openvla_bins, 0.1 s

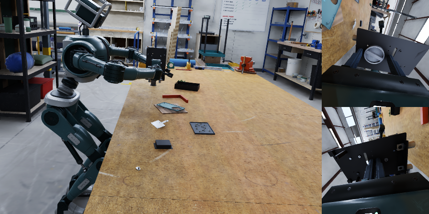R -30 -237 1709, -1 -30 95, -6 95 30, 7. L -33 -219 1743, 1 30 -95, 7 -95 -30, 72. Base. Camera 511, 6 -95 -30

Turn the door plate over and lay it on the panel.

128 128 128 128 128 128 0 128 128 128 128 128 128 167 128 128 128
